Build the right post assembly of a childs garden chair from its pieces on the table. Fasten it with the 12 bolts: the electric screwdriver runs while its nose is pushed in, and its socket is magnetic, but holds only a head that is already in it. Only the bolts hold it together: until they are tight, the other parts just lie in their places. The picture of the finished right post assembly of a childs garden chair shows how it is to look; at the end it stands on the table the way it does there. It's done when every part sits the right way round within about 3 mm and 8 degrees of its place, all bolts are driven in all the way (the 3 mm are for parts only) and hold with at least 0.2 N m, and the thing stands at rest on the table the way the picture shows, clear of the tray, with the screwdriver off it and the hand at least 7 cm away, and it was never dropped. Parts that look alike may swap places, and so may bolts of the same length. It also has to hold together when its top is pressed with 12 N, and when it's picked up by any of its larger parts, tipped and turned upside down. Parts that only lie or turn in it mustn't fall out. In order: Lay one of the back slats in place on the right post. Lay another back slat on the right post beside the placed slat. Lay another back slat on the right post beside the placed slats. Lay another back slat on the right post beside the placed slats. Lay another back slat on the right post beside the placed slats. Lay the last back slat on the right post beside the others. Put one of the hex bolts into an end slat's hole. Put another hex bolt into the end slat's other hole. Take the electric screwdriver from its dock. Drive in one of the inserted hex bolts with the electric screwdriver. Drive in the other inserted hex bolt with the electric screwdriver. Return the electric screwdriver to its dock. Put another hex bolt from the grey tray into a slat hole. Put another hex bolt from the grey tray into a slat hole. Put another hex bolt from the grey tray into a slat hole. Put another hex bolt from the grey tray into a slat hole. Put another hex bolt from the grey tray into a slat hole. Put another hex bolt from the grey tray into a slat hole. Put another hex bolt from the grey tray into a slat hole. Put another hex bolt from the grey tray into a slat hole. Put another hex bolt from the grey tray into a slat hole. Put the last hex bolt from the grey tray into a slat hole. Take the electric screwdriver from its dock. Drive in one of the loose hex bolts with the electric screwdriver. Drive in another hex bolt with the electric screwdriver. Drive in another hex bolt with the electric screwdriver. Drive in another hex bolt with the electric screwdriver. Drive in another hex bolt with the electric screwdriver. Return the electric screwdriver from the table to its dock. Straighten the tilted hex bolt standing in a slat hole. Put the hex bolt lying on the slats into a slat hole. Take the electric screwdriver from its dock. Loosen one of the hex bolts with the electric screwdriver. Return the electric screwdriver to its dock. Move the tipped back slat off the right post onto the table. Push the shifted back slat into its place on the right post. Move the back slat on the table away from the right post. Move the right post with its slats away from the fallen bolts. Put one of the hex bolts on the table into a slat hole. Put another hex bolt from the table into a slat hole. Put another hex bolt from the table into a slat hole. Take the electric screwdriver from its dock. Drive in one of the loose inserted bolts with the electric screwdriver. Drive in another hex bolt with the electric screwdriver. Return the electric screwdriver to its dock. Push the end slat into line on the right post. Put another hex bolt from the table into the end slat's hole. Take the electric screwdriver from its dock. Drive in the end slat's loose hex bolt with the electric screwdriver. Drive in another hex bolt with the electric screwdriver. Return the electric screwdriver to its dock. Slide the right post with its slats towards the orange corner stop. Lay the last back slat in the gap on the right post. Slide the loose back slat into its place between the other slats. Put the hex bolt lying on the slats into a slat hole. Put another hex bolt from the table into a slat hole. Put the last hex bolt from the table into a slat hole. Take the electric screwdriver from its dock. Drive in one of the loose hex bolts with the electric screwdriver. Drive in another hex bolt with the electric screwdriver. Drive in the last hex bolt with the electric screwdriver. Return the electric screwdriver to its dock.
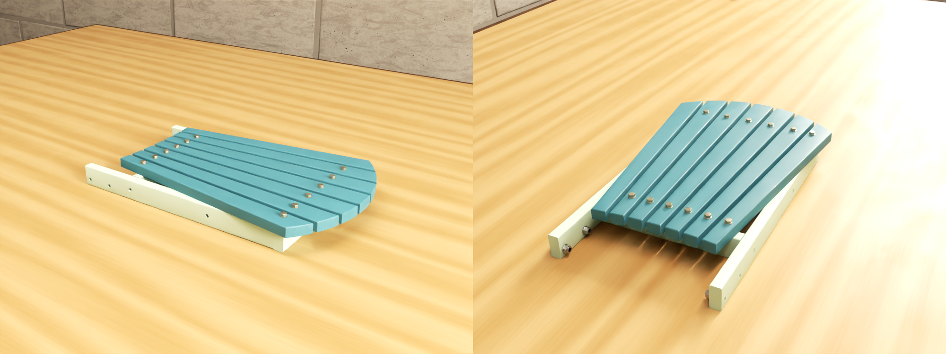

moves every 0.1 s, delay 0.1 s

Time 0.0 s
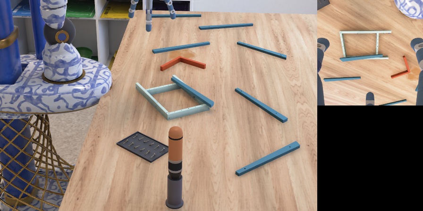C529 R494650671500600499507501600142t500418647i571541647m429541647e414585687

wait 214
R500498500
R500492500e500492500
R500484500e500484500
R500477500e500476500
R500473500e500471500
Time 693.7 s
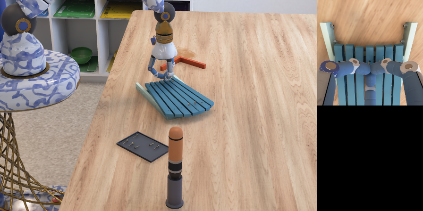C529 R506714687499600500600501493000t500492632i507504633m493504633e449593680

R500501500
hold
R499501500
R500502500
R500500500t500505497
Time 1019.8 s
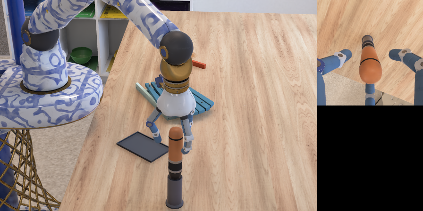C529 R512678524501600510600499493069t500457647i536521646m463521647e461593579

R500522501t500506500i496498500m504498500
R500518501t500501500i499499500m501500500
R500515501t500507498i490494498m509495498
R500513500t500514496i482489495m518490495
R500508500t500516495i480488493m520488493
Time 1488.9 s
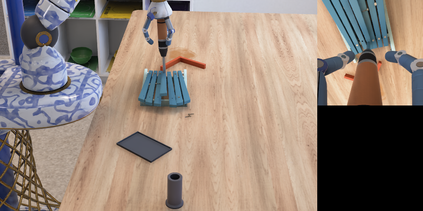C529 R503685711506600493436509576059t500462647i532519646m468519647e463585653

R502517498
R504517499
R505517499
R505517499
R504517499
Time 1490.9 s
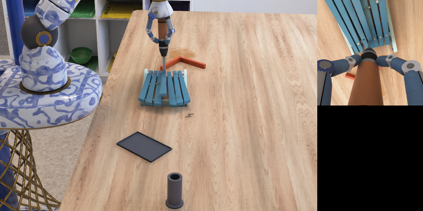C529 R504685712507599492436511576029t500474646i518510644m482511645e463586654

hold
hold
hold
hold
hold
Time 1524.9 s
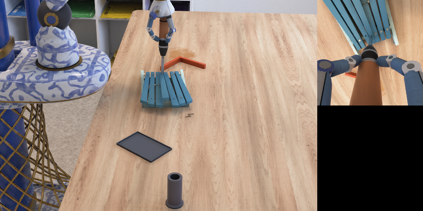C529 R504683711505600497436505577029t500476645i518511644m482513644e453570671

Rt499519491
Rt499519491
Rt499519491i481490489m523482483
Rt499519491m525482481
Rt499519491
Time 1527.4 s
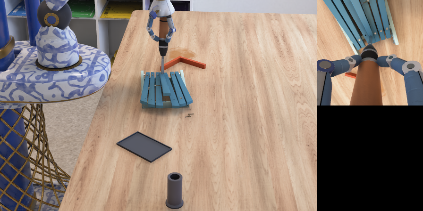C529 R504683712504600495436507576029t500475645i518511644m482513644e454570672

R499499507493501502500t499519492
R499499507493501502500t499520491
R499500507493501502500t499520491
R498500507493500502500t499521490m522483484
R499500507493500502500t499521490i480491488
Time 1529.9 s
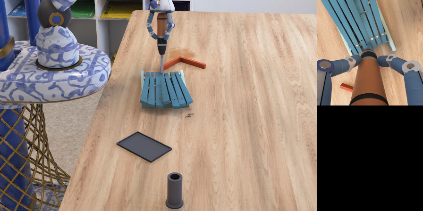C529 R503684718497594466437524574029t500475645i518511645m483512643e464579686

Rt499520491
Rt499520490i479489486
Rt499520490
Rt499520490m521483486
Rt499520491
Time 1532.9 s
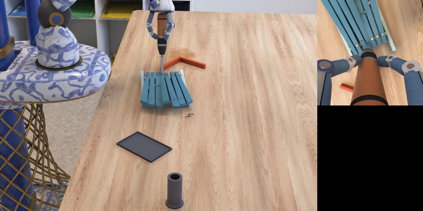C529 R503684718497594466437524574029t500475645i518511644m482512644e464579686

Rt499520491
Rt499520491
Rt499520491
Rt499520491
Rt499520491
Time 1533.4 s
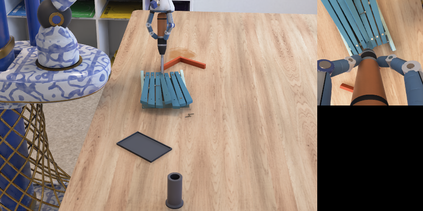C529 R503684718497594466437524574029t500475645i517511644m482512644e464579686

Rt499520491
Rt499520491
Rt499520491i480487486
Rt499520491
Rt499520491
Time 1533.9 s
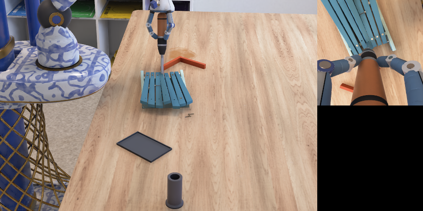C529 R503684718497594466437524574029t500475645i517511644m482512644e464579686

Rt499520491
Rt499520491
Rt499520491
Rt499520491
Rt499520491
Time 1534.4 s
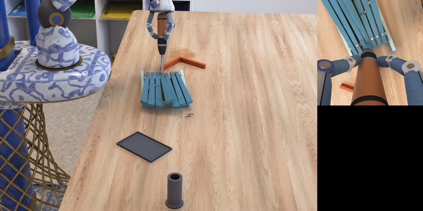C529 R503684718497594466437524574029t500475645i517511644m482512644e464579686

Rt499520491
Rt499520491
Rt499520491
Rt499521491
Rt499520491
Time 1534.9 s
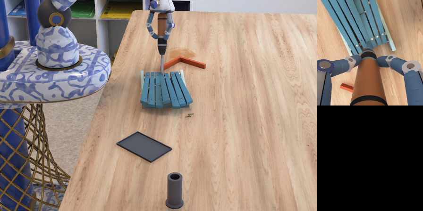C529 R503684718497594466437524574029t500475645i517510644m482512644e464579686

Rt499521491
Rt499521491
Rt499521491
Rt499521491
Rt499521491
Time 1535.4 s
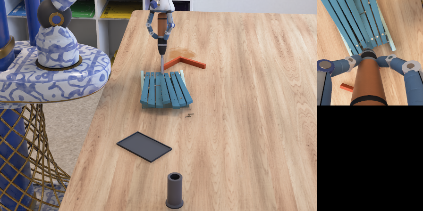C529 R503684718497594466437524574029t500475646i517510644m482512644e464579686

Rt499521490
Rt499521490
Rt499521490
Rt499521490
Rt499521490
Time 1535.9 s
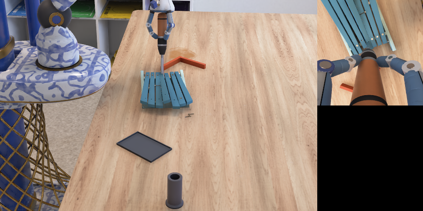C529 R503684718497594466437524574029t500475646i517510644m482513644e464579686

Rt499521490
Rt499521490i481487487
Rt499521490
Rt499521490
Rt499521490
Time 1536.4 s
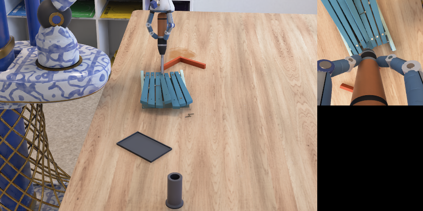C529 R503684718497594466437524574029t500475646i517510644m482513644e464579686

Rt499521490
Rt499521490
Rt499521490i481488487
R500498500t499521490
R500497501t499521490
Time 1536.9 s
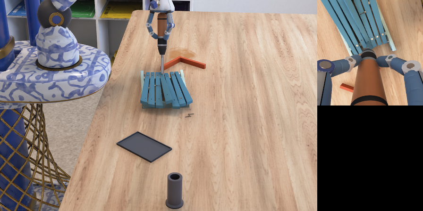C529 R503684718497594466437524574029t500475645i517510644m482513644e464579686

R499497501t499521490
R499497501t499521490
R500496500t499521490
R500496500t499521490
Rt499521490i481488488
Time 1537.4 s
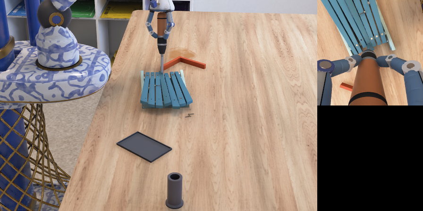C529 R503683719497594467437524574029t500475646i517510644m482513644e463579686

R500497501t499521490
R500497501t499521490i481489488
Rt499521490m522483485
Rt499521490
Rt499521490
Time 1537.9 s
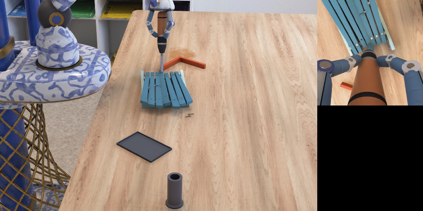C529 R503683719497594467437524574029t500475646i518510644m482513644e463579686

Rt499521490
Rt499521490
Rt499521490
Rt499521490
Rt499521490m522482485
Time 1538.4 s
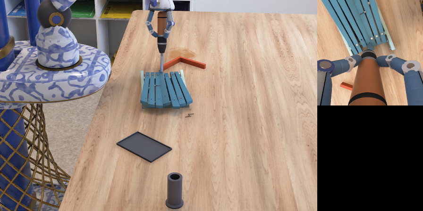C529 R503683719497594467437524574029t500475646i518510644m482513644e463579686

Rt499521490
Rt499521490
Rt499521490i481490488
Rt499521490
Rt499521490
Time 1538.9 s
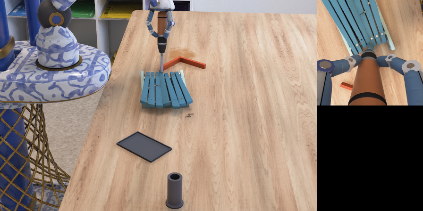C529 R503683719497594467437524574029t500475646i518510644m482513644e463579686

Rt499521490
Rt499521490
Rt499521490
Rt499521490
Rt499521490
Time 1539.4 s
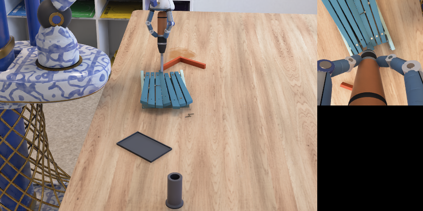C529 R503683719497594467437524574029t500475646i518510644m482513644e463579686

Rt499521490
Rt499521490
Rt499521490
Rt499521490
Rt499521490i481490489m522482486
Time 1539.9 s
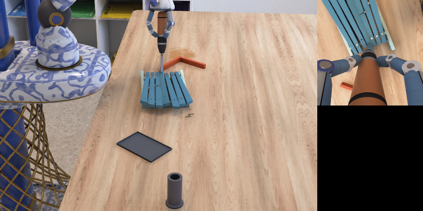C529 R503683719497594466437524574029t500475646i518510644m482513644e463579686

Rt499521490
Rt499521490m522481485
Rt499521490m523481484
Rt499521490
Rt499521490
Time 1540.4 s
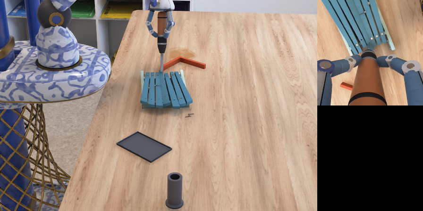C529 R503683719497594467437524574029t500475645i517510644m482513645e463579686

Rt499521490
Rt499521490
Rt499521490
Rt499521490
Rt499521490m523482485
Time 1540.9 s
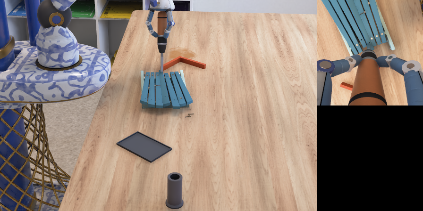C529 R503683719497594467437524574029t500475645i517510644m482513645e463579686

Rt499521490
Rt499521490i482490489m523482484
Rt499521490
Rt499521490
Rt499521490m524481484
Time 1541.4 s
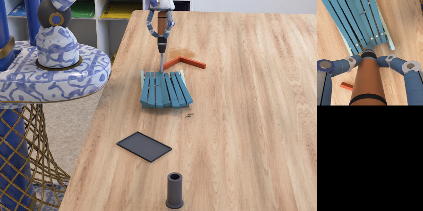C529 R503683719497594466437524574029t500475645i517510644m482513645e463579686

Rt499521490
Rt499521490m523482484
Rt499521490
Rt499521490
Rt499521490
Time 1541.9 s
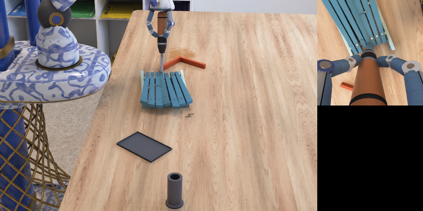C529 R503683719497594466437524574029t500475645i517510644m482513645e463579686

Rt499521490m524481484
Rt499521490
Rt499521490m523482484
Rt498521490i482491490
Rt498521490
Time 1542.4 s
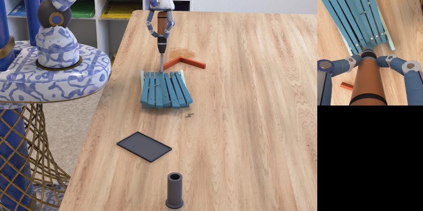C529 R503683719497594466437524574029t500475645i517510644m482513645e463579686

Rt498521490
Rt498521490
Rt498521490
Rt498521490
Rt498521490
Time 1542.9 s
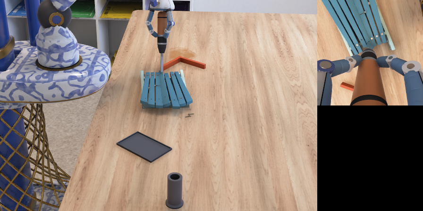C529 R503683719497594466437524574029t500476645i517511644m482513645e463579686

Rt498521490
Rt498520490m523482485
Rt498520490
Rt498520490i483490490m524482484
Rt498520490m524482483
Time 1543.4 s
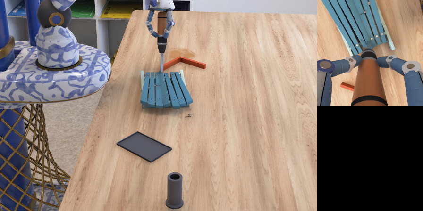C529 R503683719497594466437524574029t500476645i517511644m481513645e463579686

Rt498520490
Rt498520491
Rt498520490
Rt498520491
Rt498520491
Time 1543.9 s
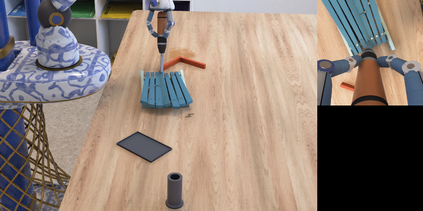C529 R503683719497594466437524574029t500476645i517511644m482513645e463579686

Rt498520490
Rt498520491m525481483
R499498499501500500500t498520491
R499497496503500500500t498520491m524482483
R499496494504500500500t498520491m524481483
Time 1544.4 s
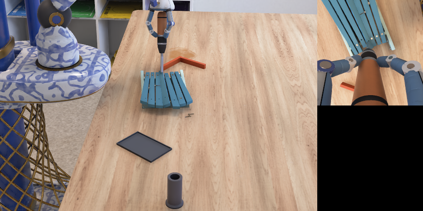C529 R503683719497594467437524574029t500476645i517511644m482513645e463578685

R499496493505500500500t498520491
R500497494505500500500t498520491
R500497494505500500500t498520491
R499497494505500500500t498520491m525481482
R499497493505501500500t498520491
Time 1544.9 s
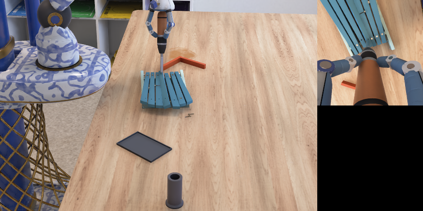C529 R503682716497597474437518575029t500476645i517511644m481513645e460575681

R499497493505501500500t498520491
R500498494505500501500t498519491
R500498494506500501500t498519491
R499498493506500500500t498519491
R499497493505500500500t498519491m525481482
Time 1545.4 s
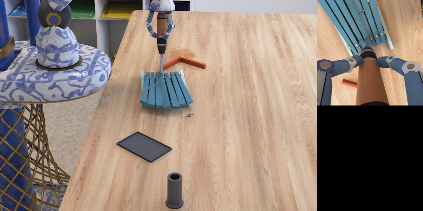C529 R503681713496599483437510577029t500476645i517512644m481514646e457572675

R499498493505500500500t498519492
R500498494505500500500t498518492
R499498493505500501500t498518492
R500498494506500501500t498518492m526481481
R500499494506500500500t498518492
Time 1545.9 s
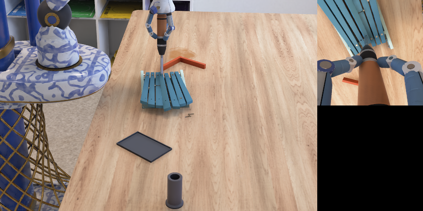C529 R503681709496599491437504577029t500477645i517512644m481514646e455571671

R499499493506500500500t498518492
R499499493505501500500t498518492
R500499493505501500500t498517492
R499499494506500501500t498517493
R499499494506500501500t498517492m526480480
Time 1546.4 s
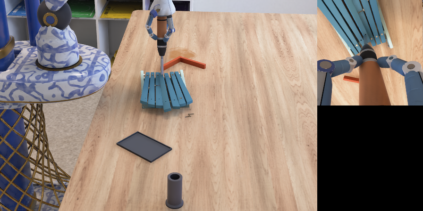C529 R503681706496600499437498578029t500477644i517512644m481514646e452569668

R500499495505500500500t498517493m526481481
Rt498517493i482488489
Rt498517493m528480479
Rt498518492i482490489m527480479
Rt498519491m526481480
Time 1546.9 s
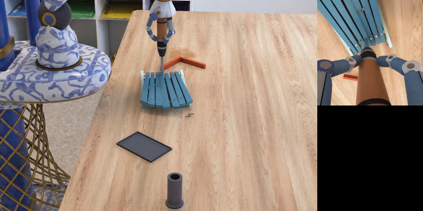C529 R503681705495600504437494577029t500476645i518510644m483513645e452569666

Rt498520491m522482484
Rt498520491m521483485
Rt498520491m522482484
Rt499520491i480492489m524481482
Rt499520491m523481482
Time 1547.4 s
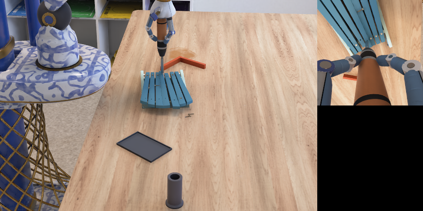C529 R503681705495600504437494577029t500475646i519510644m483513644e452569666

R499499499t499520491i480492489m521482484
Rt499520491
Rt499520491m522482484
Rt499520491i480492489m523481482
Rt499520491m523481483
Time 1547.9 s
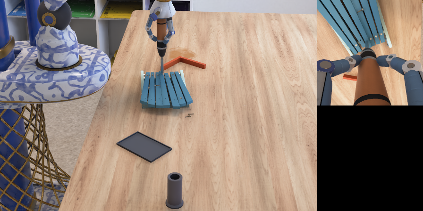C529 R503681705495600504437494577029t500475646i518510644m483513644e452569666

Rt499520491m522481484
Rt499520491
Rt499520491
Rt499520491
Rt499520490
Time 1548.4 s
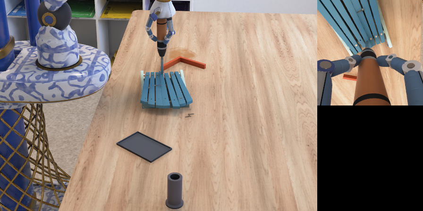C529 R503681705495600504437494577029t500475646i518510644m483513644e452569666

Rt499520490
Rt499520491
Rt499520491i480493489
Rt499520491
Rt499520491i480492489m521482485
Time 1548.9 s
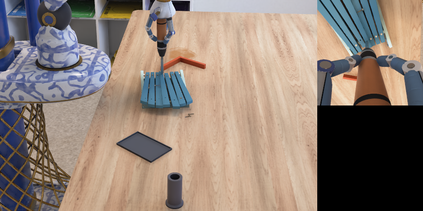C529 R503681705495600504437494577029t500475646i518511644m483513644e452569666

Rt499520491m522482484
Rt499520491
Rt499520491
R500498500t499520491
Rt499520491
